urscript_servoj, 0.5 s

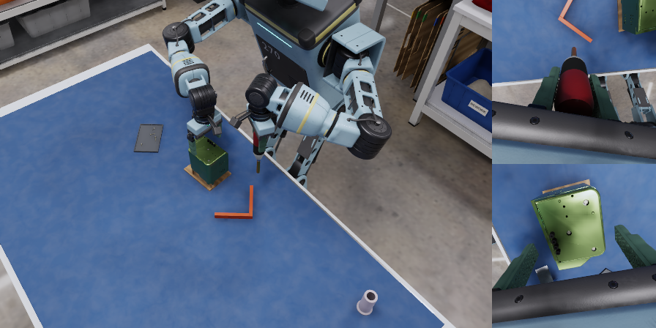R joints 101 3 -86 79 -100 91 -22, 483 52 185, 1 0 -100, 99 12 1, 104. L joints 113 55 -77 117 -81 103 43, 422 256 321, 0 0 -100, -34 -94 0, 37. Torso joints 459. Base. Camera 1018 918 1329, -40 -48 -78, -78 63 1
servoj([1.7702, 0.0472, -1.5065, 1.3718, -1.7392, 1.5924, -0.3777]) # right
rq_move(15) # right
servoj([1.9691, 0.9590, -1.3381, 2.0364, -1.4220, 1.8052, 0.7509]) # left
rq_move(168) # left
set_torso([0.459])
set_base([0.000, 0.000, 0.0000])

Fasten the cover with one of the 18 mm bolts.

servoj([1.7709, 0.0553, -1.5041, 1.3812, -1.7372, 1.5936, -0.3770]) # right
servoj([1.9730, 0.9506, -1.3375, 2.0358, -1.4193, 1.8091, 0.7594]) # left
rq_move(191) # left
set_base([0.000, -0.008, 0.0000])
